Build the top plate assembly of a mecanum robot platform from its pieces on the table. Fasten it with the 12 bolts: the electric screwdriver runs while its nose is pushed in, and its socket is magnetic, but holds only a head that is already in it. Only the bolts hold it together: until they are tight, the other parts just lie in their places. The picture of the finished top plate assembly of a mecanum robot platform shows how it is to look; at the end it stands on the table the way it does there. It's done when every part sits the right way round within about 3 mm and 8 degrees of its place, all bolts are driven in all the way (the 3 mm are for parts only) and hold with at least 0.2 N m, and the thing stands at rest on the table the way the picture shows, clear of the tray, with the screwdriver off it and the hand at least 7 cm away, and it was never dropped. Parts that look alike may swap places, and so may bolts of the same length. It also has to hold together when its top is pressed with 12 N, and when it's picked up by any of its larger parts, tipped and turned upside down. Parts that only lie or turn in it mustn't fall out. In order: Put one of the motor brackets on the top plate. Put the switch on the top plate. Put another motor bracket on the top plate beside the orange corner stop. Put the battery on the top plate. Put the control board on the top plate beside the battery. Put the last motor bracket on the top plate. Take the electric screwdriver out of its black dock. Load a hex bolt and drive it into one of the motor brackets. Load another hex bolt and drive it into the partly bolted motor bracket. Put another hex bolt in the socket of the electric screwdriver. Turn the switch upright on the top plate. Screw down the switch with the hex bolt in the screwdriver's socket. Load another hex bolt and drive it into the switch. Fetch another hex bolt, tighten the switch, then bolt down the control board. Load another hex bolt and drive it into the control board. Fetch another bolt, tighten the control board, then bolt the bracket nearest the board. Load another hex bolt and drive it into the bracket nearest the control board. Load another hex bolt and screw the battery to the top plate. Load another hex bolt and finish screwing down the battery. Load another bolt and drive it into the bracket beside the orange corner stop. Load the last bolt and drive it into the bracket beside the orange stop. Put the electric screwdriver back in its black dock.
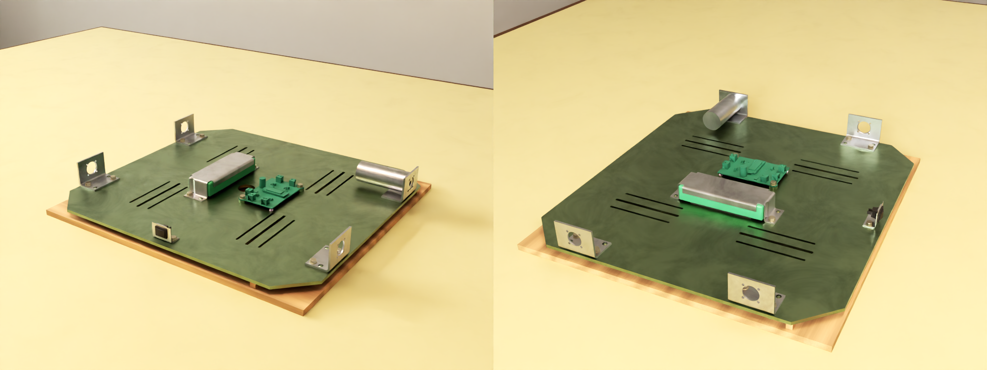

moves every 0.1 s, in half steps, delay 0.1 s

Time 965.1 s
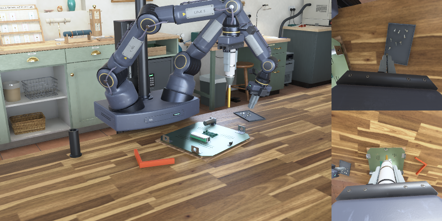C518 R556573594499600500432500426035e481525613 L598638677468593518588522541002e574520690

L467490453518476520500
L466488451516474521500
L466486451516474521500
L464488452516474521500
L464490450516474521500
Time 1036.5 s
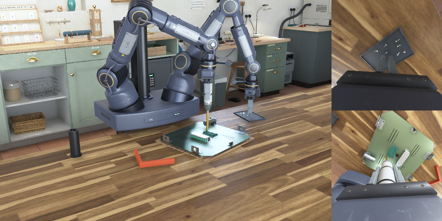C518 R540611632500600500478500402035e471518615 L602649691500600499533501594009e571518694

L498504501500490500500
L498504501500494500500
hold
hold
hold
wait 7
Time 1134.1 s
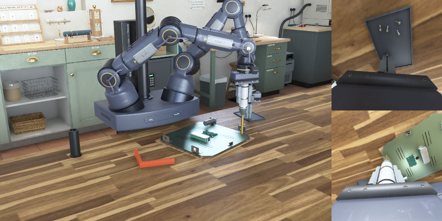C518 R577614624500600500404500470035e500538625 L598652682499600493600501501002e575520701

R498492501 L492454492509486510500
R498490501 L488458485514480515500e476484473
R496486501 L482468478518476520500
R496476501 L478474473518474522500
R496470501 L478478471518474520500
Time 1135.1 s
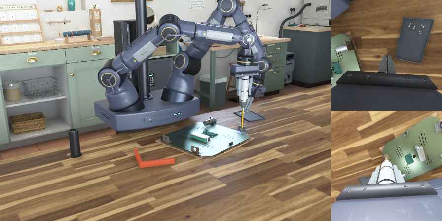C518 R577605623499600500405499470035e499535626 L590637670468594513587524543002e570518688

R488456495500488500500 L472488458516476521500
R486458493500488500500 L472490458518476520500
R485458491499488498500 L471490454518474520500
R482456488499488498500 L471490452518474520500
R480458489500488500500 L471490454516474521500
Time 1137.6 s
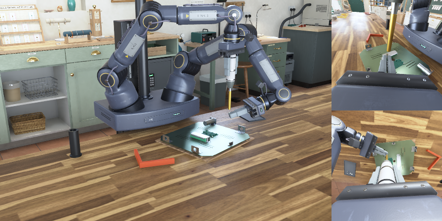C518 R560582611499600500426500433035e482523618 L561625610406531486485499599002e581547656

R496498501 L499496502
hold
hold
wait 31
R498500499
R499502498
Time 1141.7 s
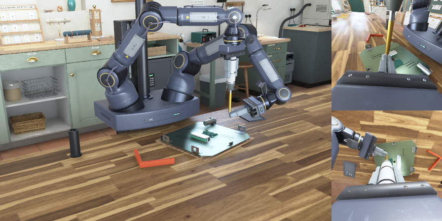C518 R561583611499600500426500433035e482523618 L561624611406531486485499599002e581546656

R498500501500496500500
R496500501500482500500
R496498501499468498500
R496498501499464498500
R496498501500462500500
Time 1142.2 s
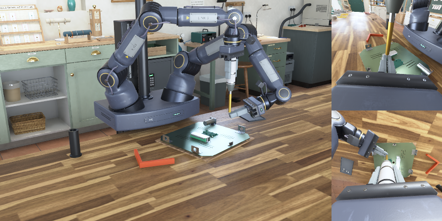C518 R561584611500600500435500424035e482523617 L561625611406531486485499599002e581546656

R498498501500462500500
R498498501500462500500
R496500501499462498500
R496500501499462498500
R496498501500462500500
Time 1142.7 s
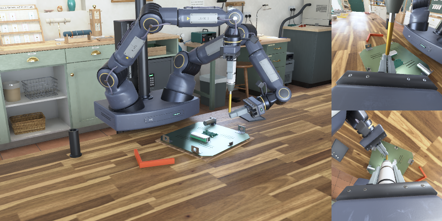C518 R560584611500600500467500406035e482524615 L561625611406531486485499599002e581546656

R496498501500462500500
R496498499500462500500
R496498499500462500500
R498500499500462500500
R496498501500462500500
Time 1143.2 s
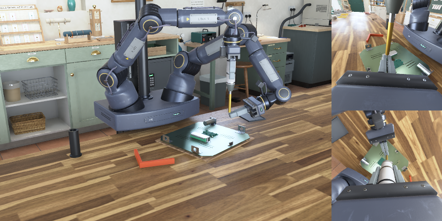C518 R560584611500600500503500400035e482525613 L561624610406531486485499599002e581546656

R496496501500462500500
R496496501500462500500
R496496501500464500500
R496498501500464500500
R496496501500462500500
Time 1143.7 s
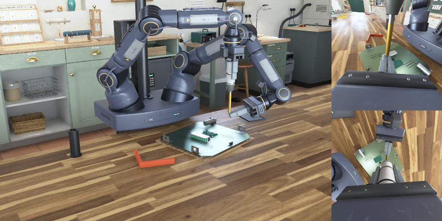C518 R560584610500600500539500408035e481526611 L561624611406531486485499599001e581546656

R498496501500462500500e503512487
R498496501500464500500
R498498499500462500500
R496498501500462500500
R496496501500464500500
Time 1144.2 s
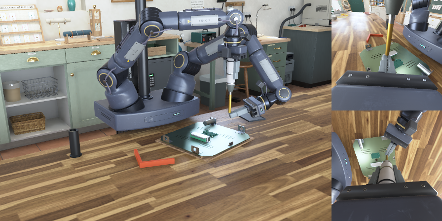C518 R560585610500600500569501428035e482528609 L561624610406531486485499599001e581546656

R496496501500462500500
R496496501500466500500
R496496501500480500500
hold
hold
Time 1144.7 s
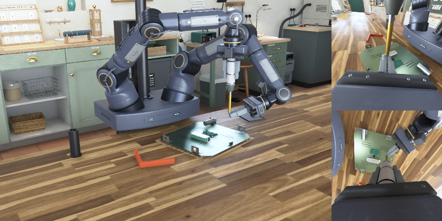C518 R560585610500600501587501451035e482529608 L561624611406531486485499599001e581546656

hold
hold
hold
hold
hold
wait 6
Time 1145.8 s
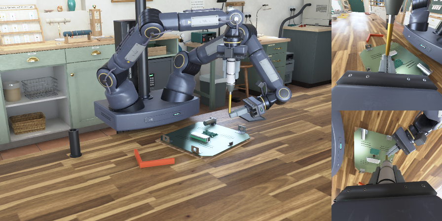C518 R560585610500600501588501452035e482529608 L561624611406531486485499599001e581546656

hold
hold
hold
hold
hold
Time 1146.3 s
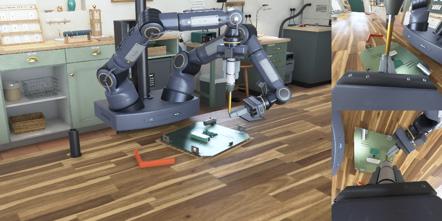C518 R560585610500600500588501452035e482529608 L561624611406531486485499599001e581546656

hold
hold
hold
hold
hold
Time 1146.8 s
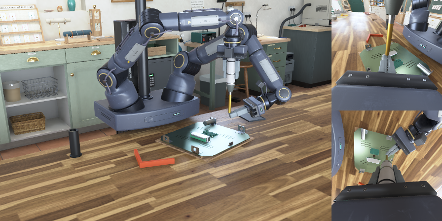C518 R560585610500600501588501452035e482529608 L561624611406531486485499599001e581546656

hold
hold
hold
hold
hold
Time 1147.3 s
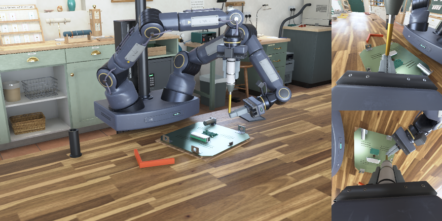C518 R560585610500600501588501452035e482529608 L561624611406531486485499599001e581546656

L496500501500500500514
L496500501500500500509
hold
L498498501
R498492501 L504498501
R498488501 L518500504
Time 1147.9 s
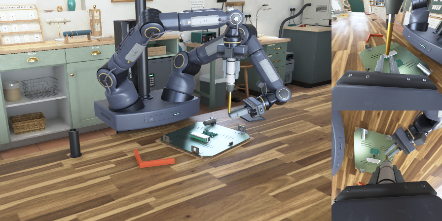C518 R560585610499600501588501452035e482529608 L561625611406530486485499599010e581546656

R497478503 L532500510504496499500
R499464504 L542500518509488496500
R506466515499500498500 L544502526514482492500e504488515
R519484534 L538502533518476491500
R527510547 L530502535520472490500
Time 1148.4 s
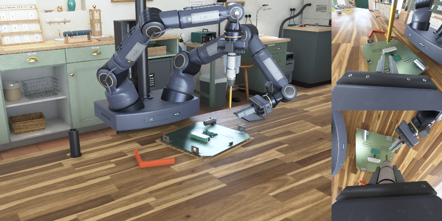C518 R561579611500600500588500452035e483529610 L570625614408534480477493597010e583546659

R527532549 L527502540522472490500
R526542543 L524502543522474490500
R523548539 L522504546522474490500
R520554536 L524504550522474488500
R518556530 L524504550522474488500
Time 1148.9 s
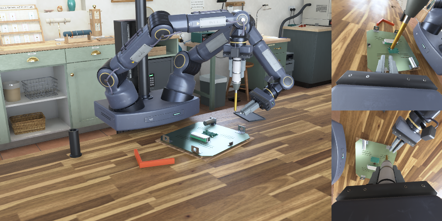C518 R569588624500600500588500452035e491532615 L578627625419548466451478585010e581537667

R514552523 L522504550522474490500
R507548517 L518504553522474490500
R501542510 L518504553522474490500
R499536504e508520492 L518506553522472490500
R498528501 L518506553522474488500
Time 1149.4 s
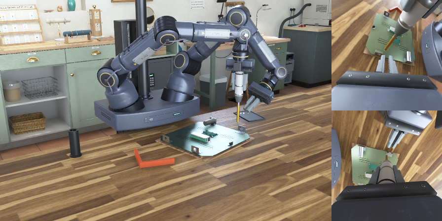C518 R573603629500600500588500452035e496537616 L585628640434563459429468563010e577528674

R498520501 L517504557522474488500e479476516
R499512502 L518502559522474490500
R497508503 L517504557522474490500
R496504501 L517506557522474490500
L514508562522474490500
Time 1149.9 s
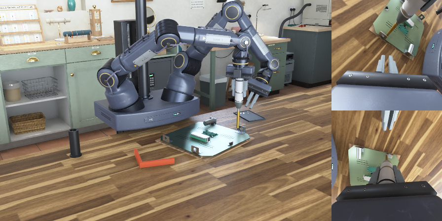C518 R573609630500600500588500452035e497540615 L591630655452577459413466536010e572521680

L514510562522472490500
L516508560522472488500
L518508559522474488500
L515510556522474490500
L513512557522474490500
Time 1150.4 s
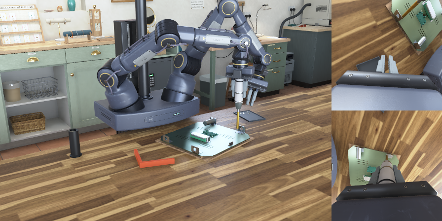C518 R573610630500600500588500452035e497540615 L596633672471589466405471505010e567517685

L513512559522474490500
L513512557522474490500
L512514555522472490500
L510514553522472490500
L509516551522474488500
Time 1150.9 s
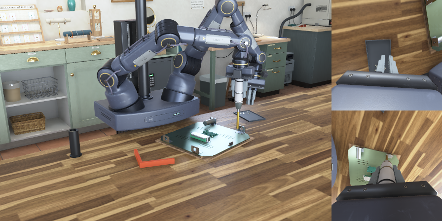C518 R573610630500600500588500452035e497540615 L600637687486597479405481475010e566516684

L506520546522474488500
L507522542522474490500
L505528534518478491500
L502538524513486494500
L500538515507492496500
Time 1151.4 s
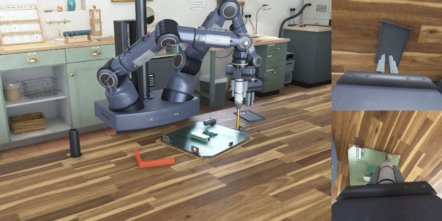C518 R573610629500600500588500452035e497540615 L603643699499600497413497450010e567519677

L500526506
L497514503
L496504499500500500500
hold
L498498501
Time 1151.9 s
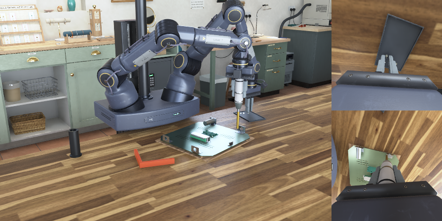C518 R573610630500600500588500452035e497540615 L603650701500600500415500447010e573523676

hold
hold
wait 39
R498498501 L498500501
R499500502 L498506501
R501500502 L500510500
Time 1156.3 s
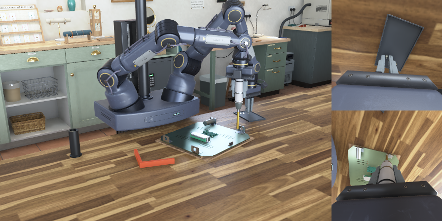C518 R573610630500600500588500452035e497540615 L603650701500600500415500447010e573523676

R501500502 L498510501
L498506501
R498500501 L498504501
R498500501
hold
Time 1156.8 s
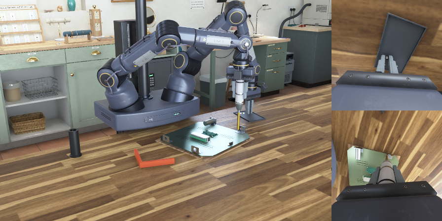C518 R574611630500600500588500452035e498541615 L603653701500600500415500447010e575525677

R498498501 L498498501
R498500501
hold
R496500499
hold
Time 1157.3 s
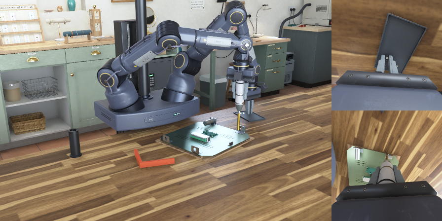C518 R574612630500600500588500452035e498541615 L603653701500600500415500447010e575525677

R498498501
R498498501
R496500501
R496500501 L498498501500500500490
hold
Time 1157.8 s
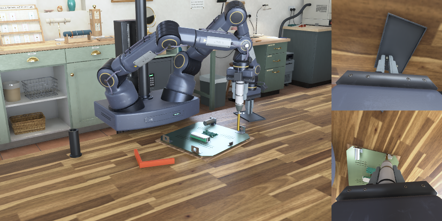C518 R574612630500600500588500452035e498541615 L603653701500600500415500447010e575525677

hold
hold
hold
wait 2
L499498498
L501498498
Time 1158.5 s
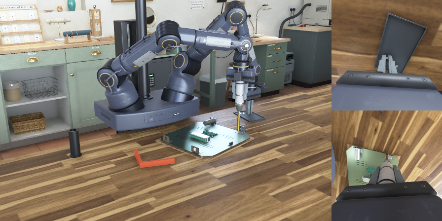C518 R574612630500600500588500452035e498541615 L603653701500600500415500447006e575525676

L505496495
L508496492
L506498492
L503498495500500500515
L501498498500500500503
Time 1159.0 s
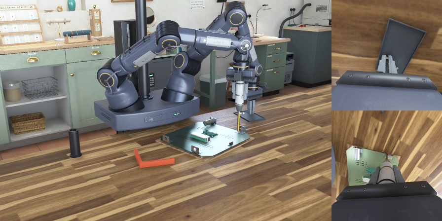C518 R574612630500600500588500452035e498541615 L605653699500600500415500447006e575526675

hold
L496492501
L496486501
L496484507504500501500
L490488511507502504500
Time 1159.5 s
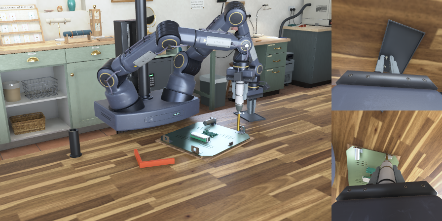C518 R574612630500600500588500452035e498541615 L605652699500600500415500447008e574525674

L492494510507502504500
L496496507507500502500
L495496505
hold
hold
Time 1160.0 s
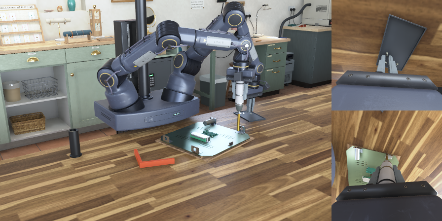C518 R574612630500600500588500452035e498541615 L604650701497600506415501448008e572526670

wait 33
L498500501
R496498501 L498504501
R494498502 L498510501
L498512499
R496496501498500501500 L498508501
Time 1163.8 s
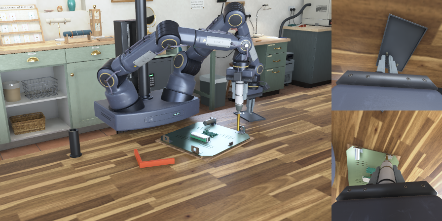C518 R574612630500600500588500452035e498541615 L604651701497600506415501448008e573527670

R496498501 L498506501
L498504501
R498500499500500500500
hold
hold
